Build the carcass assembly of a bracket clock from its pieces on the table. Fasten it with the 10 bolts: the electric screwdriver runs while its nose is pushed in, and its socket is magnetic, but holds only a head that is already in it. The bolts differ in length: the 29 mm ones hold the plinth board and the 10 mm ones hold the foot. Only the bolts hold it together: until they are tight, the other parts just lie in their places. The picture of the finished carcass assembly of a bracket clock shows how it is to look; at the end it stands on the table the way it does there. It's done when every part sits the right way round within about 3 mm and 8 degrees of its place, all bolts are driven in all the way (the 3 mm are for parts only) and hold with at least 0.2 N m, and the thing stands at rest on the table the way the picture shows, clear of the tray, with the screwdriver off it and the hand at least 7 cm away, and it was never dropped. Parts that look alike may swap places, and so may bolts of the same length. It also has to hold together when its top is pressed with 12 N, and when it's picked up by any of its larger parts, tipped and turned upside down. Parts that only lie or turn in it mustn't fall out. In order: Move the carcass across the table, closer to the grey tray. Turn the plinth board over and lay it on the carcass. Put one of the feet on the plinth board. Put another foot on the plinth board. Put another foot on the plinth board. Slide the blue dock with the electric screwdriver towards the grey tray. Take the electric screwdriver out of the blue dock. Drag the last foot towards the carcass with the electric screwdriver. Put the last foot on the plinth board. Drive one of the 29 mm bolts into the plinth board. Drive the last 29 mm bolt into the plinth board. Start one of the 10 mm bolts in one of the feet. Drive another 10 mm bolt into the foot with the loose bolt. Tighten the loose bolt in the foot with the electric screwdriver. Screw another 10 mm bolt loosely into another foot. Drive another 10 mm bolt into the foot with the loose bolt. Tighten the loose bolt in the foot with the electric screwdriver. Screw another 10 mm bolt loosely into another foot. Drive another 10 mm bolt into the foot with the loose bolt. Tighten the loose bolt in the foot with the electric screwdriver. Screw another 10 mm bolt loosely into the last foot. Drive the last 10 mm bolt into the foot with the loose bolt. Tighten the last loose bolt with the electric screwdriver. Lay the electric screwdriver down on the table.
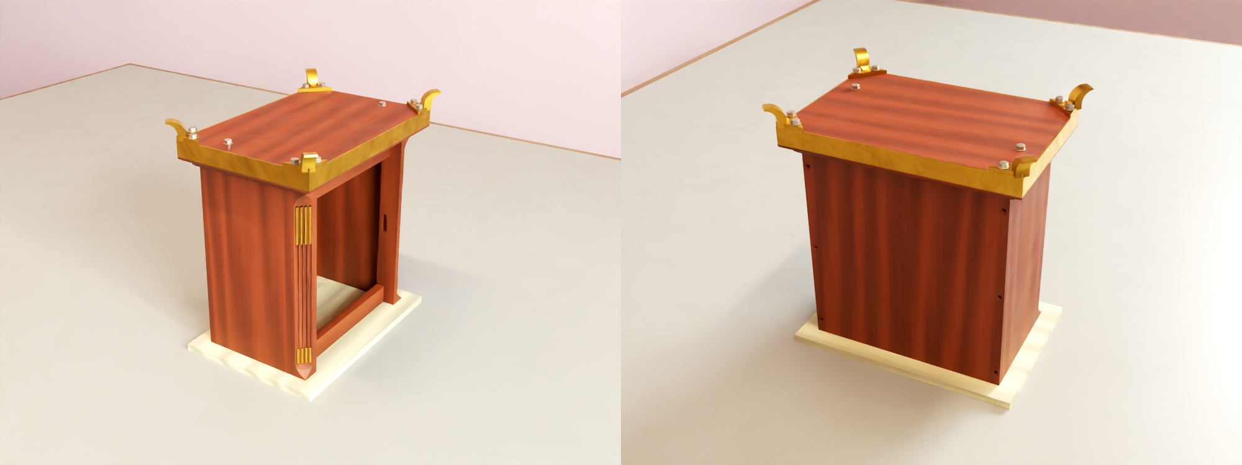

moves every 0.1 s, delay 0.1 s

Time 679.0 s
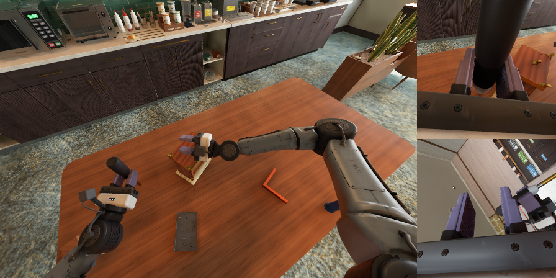C554 R470608325402503519494586450036e596588318 L430612299506501600600501494030e379616188 E473554

R490502488537485491500
R491504488539483491500e491495504
R491504489540482492500
R493505489540481493500
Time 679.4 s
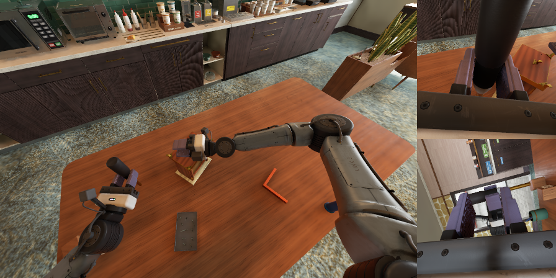C554 R466609320401513500513599503036e592586319 L430612299506501600600501494030e379616188 E473554

R494507490542480494500e490493504
R496508491542479495500e490493504
R497508493542478496500e489492504
R499509495542476496500e489492504
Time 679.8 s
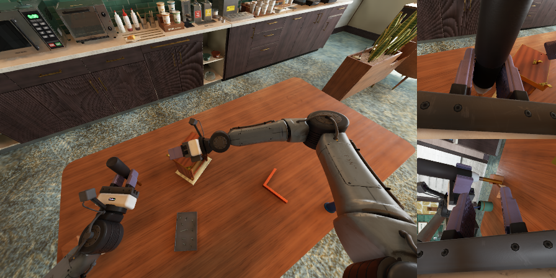C554 R464612315405527484511578562036e588583321 L430612299506501600600501494030e379616188 E473554

R500509497541475496500e489491504
R502510497540474497500e489491504
R503509500539473497500
R504510502538471497500e489491503
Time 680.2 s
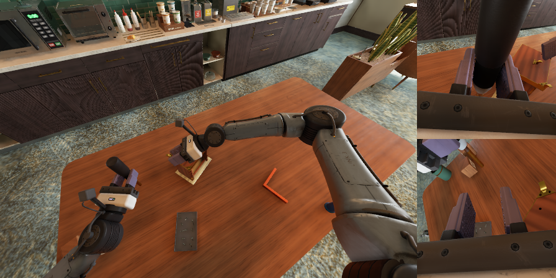C554 R464616313415546473484528595036e584579323 L430611299505501600600501494030e379616188 E473554

R505509504537470497500
R507508506535470497500e490490503
R508508507533470497500
R509506508531469497500e490490502
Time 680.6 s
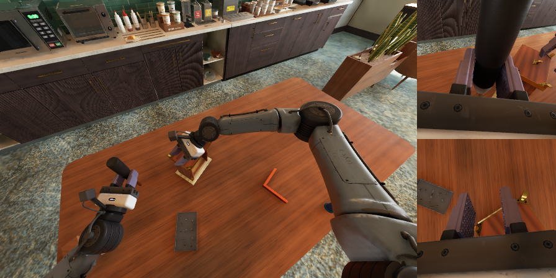C554 R466620315431565469445480581036e579576324 L430611299506501600600501494030e379616188 E473554

R509504510528469496500
R510505511526469495500
R511504512525469495500
R511501513522470495500
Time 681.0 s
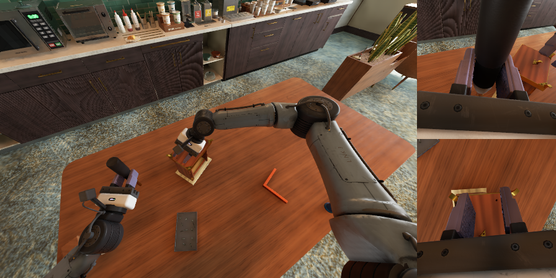C554 R471623319449582473416459534036e575573325 L430612299506501600600501494030e379616188 E473554

R510500513520471494500
R510499513518472493500
R510498513516473493500
R510497512514475493500
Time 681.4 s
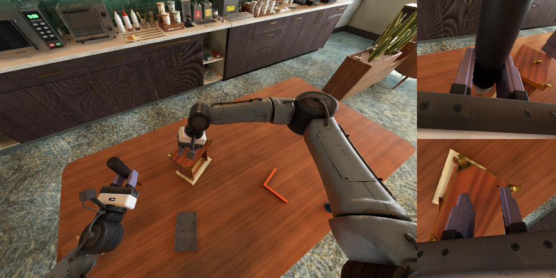C554 R475623325467592481408463483036e571569325 L430612299506501600600501494030e379616188 E473554

R510496512512476493500
R509495512511478493500
R509495511509480493500
R508495510508482493500
